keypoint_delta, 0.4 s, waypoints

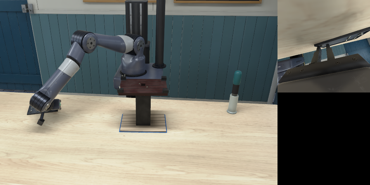R -442 628 1154, -9 56 82, -99 0 -11, 19. Base. Camera 649, 0 43 90, 100 1 0

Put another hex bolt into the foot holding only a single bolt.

R500500500489500499509500502 B500500500
